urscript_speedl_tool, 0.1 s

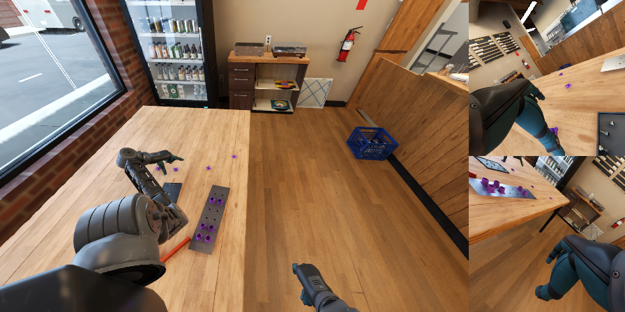R 208 655 70, 4 100 0, -10 0 99, 33, tips 15 14 124, 15 80 125, 7 43 74, -10 40 66. L -329 655 574, 31 94 17, -74 35 -58, 71, tips 15 12 123, 15 -104 124, 6 -43 74, -10 -40 66. Base. Head 70 45. Camera 711, 0 71 70, 100 0 0

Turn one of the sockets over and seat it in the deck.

speedl(in_tool([0.000, 0.000, 0.000, 0.00, 0.00, 0.00]), a=5) # right
rq_move(166) # right
set_thumb([0.000, 0.000, 0.000]) # right
set_index([0.000, 0.000, 0.000]) # right
set_middle([0.000, 0.000, 0.000]) # right
set_ring([0.000, 0.000, 0.000]) # right
speedl(in_tool([0.019, -0.254, 0.103, -0.27, 0.22, -0.01]), a=5) # left
rq_move(66) # left
set_thumb([0.000, 0.000, 0.000]) # left
set_index([0.000, 0.000, 0.000]) # left
set_middle([0.000, 0.000, 0.000]) # left
set_ring([0.000, 0.000, 0.000]) # left
set_base([0.000, 0.000, 0.00])
set_head([0.00, 0.00])
